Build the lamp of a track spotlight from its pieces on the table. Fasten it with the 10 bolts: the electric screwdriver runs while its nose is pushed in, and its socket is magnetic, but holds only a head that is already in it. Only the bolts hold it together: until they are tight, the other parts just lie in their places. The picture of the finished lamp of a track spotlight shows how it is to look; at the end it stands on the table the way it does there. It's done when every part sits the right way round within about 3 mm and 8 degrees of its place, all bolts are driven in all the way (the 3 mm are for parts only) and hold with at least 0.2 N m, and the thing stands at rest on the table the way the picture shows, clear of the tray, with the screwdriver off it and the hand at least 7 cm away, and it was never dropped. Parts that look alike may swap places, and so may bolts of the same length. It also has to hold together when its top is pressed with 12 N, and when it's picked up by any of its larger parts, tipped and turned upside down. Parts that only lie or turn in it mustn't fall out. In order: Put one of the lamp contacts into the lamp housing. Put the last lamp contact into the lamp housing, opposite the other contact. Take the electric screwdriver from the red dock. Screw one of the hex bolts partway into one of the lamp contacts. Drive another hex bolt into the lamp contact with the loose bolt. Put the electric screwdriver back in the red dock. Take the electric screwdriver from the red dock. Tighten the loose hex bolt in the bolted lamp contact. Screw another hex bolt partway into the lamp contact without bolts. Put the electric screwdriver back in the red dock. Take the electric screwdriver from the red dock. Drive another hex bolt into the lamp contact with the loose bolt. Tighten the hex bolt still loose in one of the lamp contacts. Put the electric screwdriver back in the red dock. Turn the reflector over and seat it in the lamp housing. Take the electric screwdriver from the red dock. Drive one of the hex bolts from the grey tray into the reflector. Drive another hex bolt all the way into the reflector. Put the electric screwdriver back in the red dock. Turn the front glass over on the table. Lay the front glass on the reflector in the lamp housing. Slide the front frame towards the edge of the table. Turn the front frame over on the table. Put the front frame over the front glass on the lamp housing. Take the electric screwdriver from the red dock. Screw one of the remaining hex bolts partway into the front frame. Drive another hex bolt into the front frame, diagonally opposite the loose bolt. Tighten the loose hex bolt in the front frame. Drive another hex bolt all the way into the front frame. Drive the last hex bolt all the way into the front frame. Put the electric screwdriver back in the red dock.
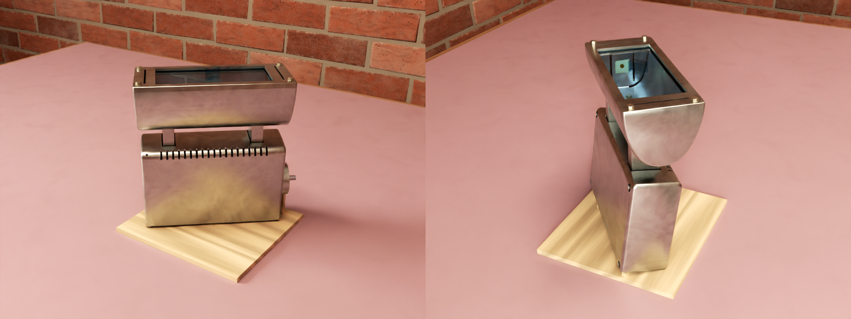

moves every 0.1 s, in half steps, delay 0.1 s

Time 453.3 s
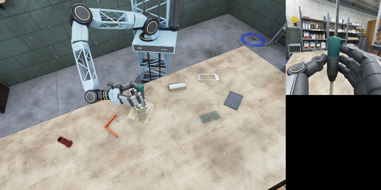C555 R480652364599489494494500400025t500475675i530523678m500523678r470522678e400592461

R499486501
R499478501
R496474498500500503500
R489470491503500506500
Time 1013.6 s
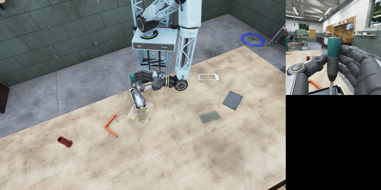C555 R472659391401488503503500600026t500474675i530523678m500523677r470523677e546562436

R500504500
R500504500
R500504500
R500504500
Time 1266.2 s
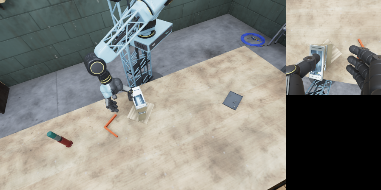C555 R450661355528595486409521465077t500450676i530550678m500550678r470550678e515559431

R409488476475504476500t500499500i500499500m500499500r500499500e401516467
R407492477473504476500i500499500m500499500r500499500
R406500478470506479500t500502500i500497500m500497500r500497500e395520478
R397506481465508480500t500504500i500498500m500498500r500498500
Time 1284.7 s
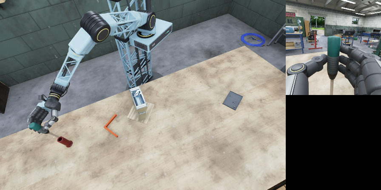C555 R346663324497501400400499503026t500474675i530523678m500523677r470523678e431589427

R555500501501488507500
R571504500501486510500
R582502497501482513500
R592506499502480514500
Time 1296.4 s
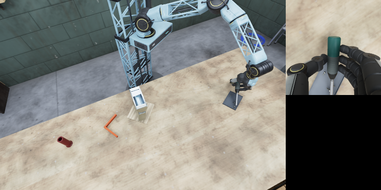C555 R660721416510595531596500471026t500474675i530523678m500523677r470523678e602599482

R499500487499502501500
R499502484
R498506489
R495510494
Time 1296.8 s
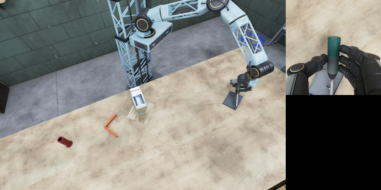C555 R660722413509595530595500470026t500474675i530523678m500523677r470523678e602601480

R493508501
R491506505
R490502507e502498511
R488498505
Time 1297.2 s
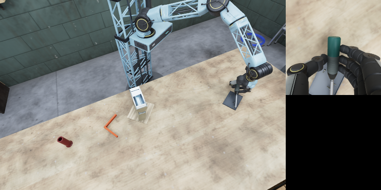C555 R659724413509595530595500470026t500474675i530523678m500523677r470523678e603601480

R490498504
R491498503
R494498503
R497496503
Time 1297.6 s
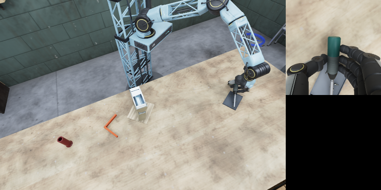C555 R657724414509595530595500470026t500474675i530523678m500523677r470523678e602600481

R499492501
R501488504
R500486511500498500500
R495486518500496500500
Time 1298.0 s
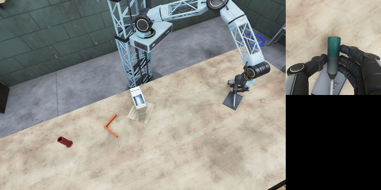C555 R657723415509595530595500470026t500474675i530523678m500523677r470523678e602598482

R485490525500490500500
R476494527500486500500
R478496523500488500500
R484498515500492503500e504492516
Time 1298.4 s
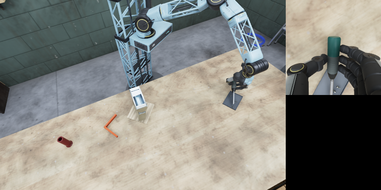C555 R653721421507595531597500477026t500474675i530523678m500523677r470523678e602593486

R491498508
R497498503500498500500
hold
hold
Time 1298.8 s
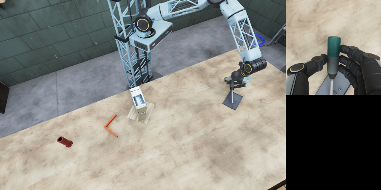C555 R651721422506595531598500480026t500474675i530523678m500523677r470523678e602593487

hold
hold
R500498500
hold
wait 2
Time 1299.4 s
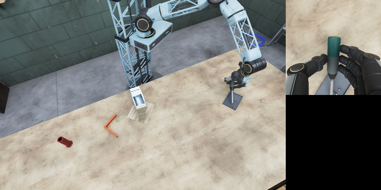C555 R652721422506595531598500480026t500474675i530523678m500523677r470523678e602593487

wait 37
R497498500
R490500495500496500500
R483500491500490500500
R481502488503488500500
R481506488503488500500
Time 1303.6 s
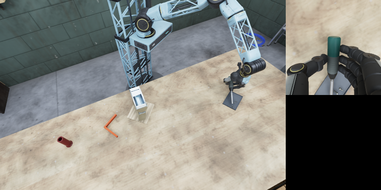C555 R649722421504595532599500486026t500474675i530523678m500523677r470523678e601593485

R489508485
R500504486500502500500
R513500485500512500500
R517500486500514500500e503514497
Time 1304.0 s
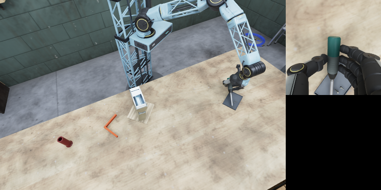C555 R649723417505594533599500485026t500474675i530523678m500523677r470523678e601595482

R503500489500504500500
R483498494500488500500
R463496496499472499500
R452498495500462500500
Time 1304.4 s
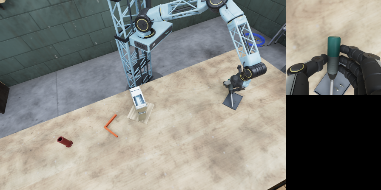C555 R646723416502595532600500492026t500474675i530523678m500523677r470523678e601596481

R449498493500460500500
R455498487500462500500e497498494
R466496487500472500500
R479498492500482503500
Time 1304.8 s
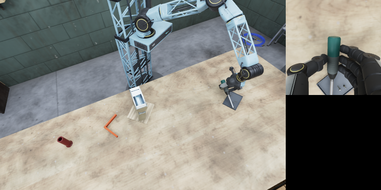C555 R636723414494595532598499519026t500474675i530523678m500523677r470523678e600594480

R489498497500490503500
hold
R500498500500500500500
hold
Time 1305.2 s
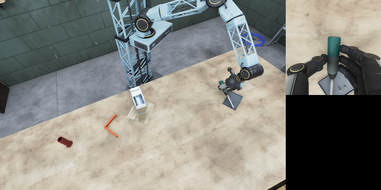C555 R635723413492595532597501523026t500474675i530523678m500523677r470523678e600594479

hold
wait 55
R493498498500494500500
R480496494503484500500
R469494488503474500500
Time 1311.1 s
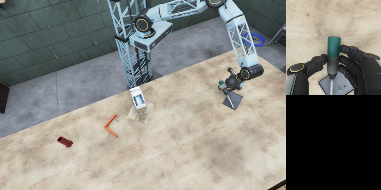C555 R634723413491594532596500526026t500474675i530523678m500523677r470523678e599594479

R462492480504468502500
R467494482503472503500
R477496484501480501500e500506494
R486496488501486501500
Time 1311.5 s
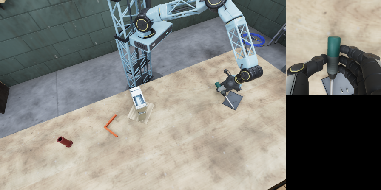C555 R627722409484594531589500546026t500474675i530523678m500523677r470523678e598594476

R493498490500490500500
R493500490500490500500
R490498490500490500500t500524490
R493500490500492500500
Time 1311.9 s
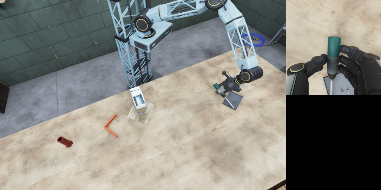C555 R624722407481593530585500553026t500474675i530523678m500523677r470523678e598595475

R495500491
hold
R502500496
hold
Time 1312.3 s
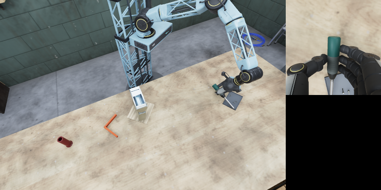C555 R623722406480593530583500555026t500474675i530523678m500523677r470523678e598595475

hold
hold
hold
hold
hold
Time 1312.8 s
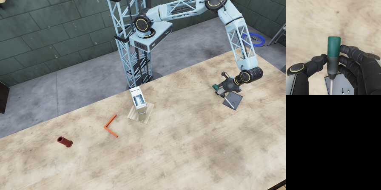C555 R623722406480593530583500555026t500474675i530523678m500523677r470523678e598595475

hold
hold
hold
hold
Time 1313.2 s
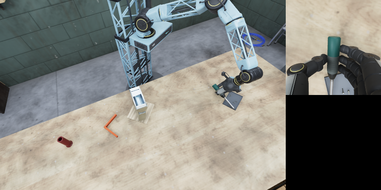C555 R623722406480593530583500555026t500474675i530523678m500523677r470523678e598595475

hold
hold
hold
hold
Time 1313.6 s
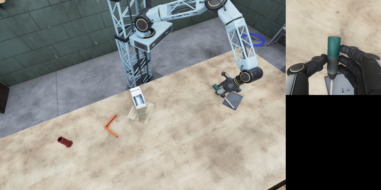C555 R623722406480593530583500555026t500474675i530523678m500523677r470523678e598595475

hold
hold
hold
hold
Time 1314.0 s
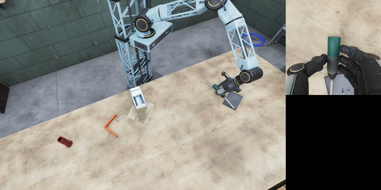C555 R623722406480593530583500555026t500474675i530523678m500523677r470523678e598595475

hold
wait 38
R500500494500500500500
R502500493
R504500493501500501500
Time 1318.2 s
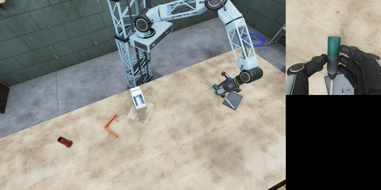C555 R623722406480593530583500556026t500474675i530523678m500523677r470523678e598595474

R504500493
R504502493
R504502493r500487496
R503504494
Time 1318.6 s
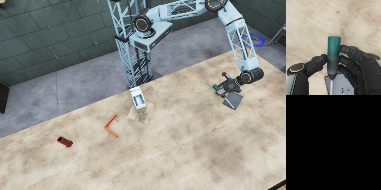C555 R624723406479593530583500556026t500474675i530523678m500523677r470523678e598596474

R503504494499500499500
R502504496
R502504496496502498500
R504504496
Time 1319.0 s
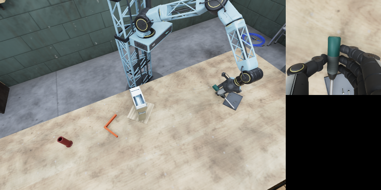C555 R624723406480593529583500556026t500474675i530523678m500523678r470523678e598596474

R503504497499500499500
R500504497497500497500
R500504497
R503504497496502498500
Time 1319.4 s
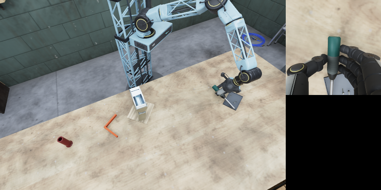C555 R624724406482595527583500556025t500474675i530523678m500523678r470523678e598595475

R502508496496502498500
R502504496497500497500
R500502497
R500500500499502499500
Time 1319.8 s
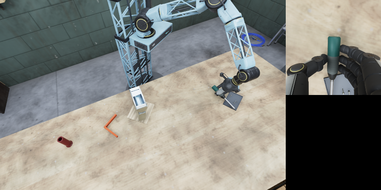C555 R624726406483595525583500556026t500474675i530523678m500523678r470523678e598594476

R499498501
R497492503e504496510
R496490504
R496490507
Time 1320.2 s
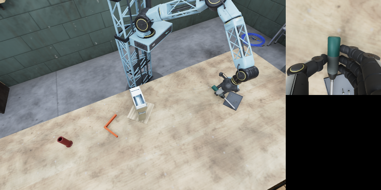C555 R623725406484596524583500556026t500474675i530523678m500523678r470523678e598592478

R496490507
R498490507
R497490508
R497490508501500501500
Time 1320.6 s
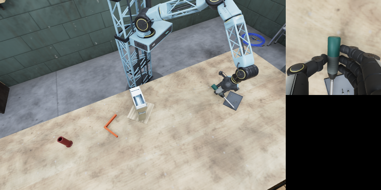C555 R622723408484596525583500555026t500474675i530523678m500523677r470523678e598590479

R496490507
R498490507501500501500
R498488507501500501500
R500488506501500501500
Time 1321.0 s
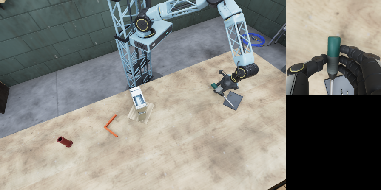C555 R622721410483595526583500555026t500474675i530523678m500523677r470523678e598589480

R498490507503500503500
R498490507
R498490507503500500500
R498490507503500500500
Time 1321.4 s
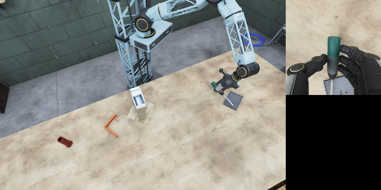C555 R621720411482595527583500555026t500474675i530523678m500523677r470523678e598588480

R497490508
R498492510501500501500
R497492508501500501500
R496494507501500501500
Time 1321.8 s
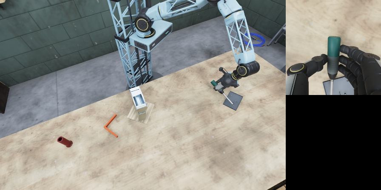C555 R621718413481594528583500555026t500474675i530523678m500523677r470523678e597587481

R496496507r500486495
R497496506
hold
hold
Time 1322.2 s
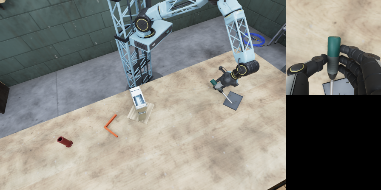C555 R620717415481594529583500555026t500474675i530523678m500523677r470523678e597586482

hold
hold
hold
hold
hold
hold
hold
hold
hold
hold
hold
hold
hold
hold
hold
hold
hold
hold
hold
hold
hold
hold
hold
hold
hold
hold
hold
hold
Rt500523490
hold
Rt500523491
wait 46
Rr500485495
hold
hold
hold
hold
hold
hold
hold
hold
hold
hold
hold
hold
hold
hold
hold
hold
hold
hold
hold
hold
hold
hold
hold
hold
R499498499
R495494494501498501500
R488488490503496503500
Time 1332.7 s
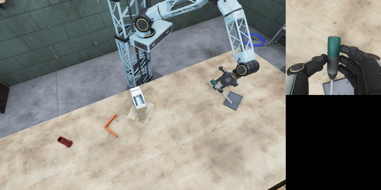C555 R620717414480594529583500555026t500474675i530523678m500523677r470523678e597586481

R479482481503496506500e499508490
R470476473504494510500
R462470465505492512500
R451462456508490514500
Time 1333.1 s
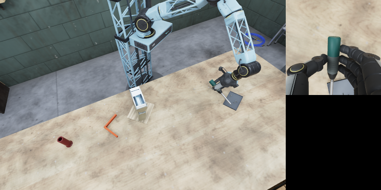C555 R615713410474592531581503559026t500474675i530523678m500523677r470523678e596587478

R440456450509488516500e491514464
R437454447511488517500
R434452447511488520500
R430452445511486520500e490520463
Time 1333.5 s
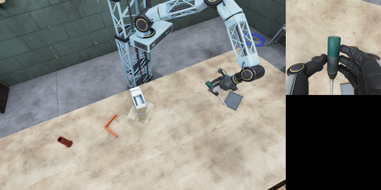C555 R602704399461585534575508566026t500474675i530523678m500523677r470523678e593590470

R428452449511486520500
R429452454511486520500
R428452455511486520500
R425452455511486520500e490518474
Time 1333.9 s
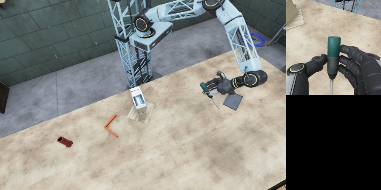C555 R588694389447577536567512573026t500474675i530523678m500523677r470523678e591592464

R425452458511486520500
R424452462511486520500
R421452462511486520500
R421452465511486520500e495508486
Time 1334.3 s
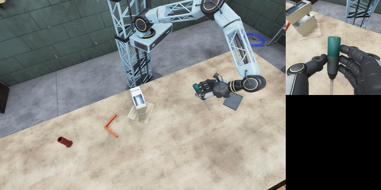C555 R569682379432564535556515582026t500474675i530523678m500523677r470523678e587594457

R422452469511486520500
R423452473509484522500
R419452474509484522500t500522491
R420452476512486522500
